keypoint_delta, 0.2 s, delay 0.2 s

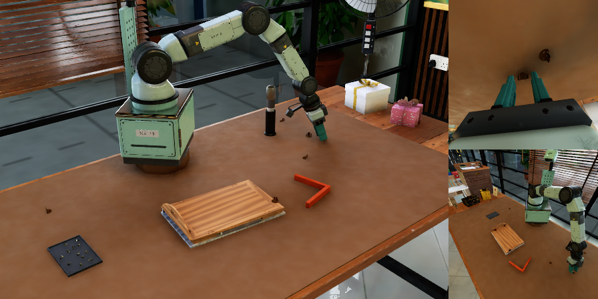R 356 850 1806, 34 94 5, -14 0 99, 34. Camera 875, -1 45 89, 100 2 0

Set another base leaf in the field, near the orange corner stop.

R501506499500500501499500501
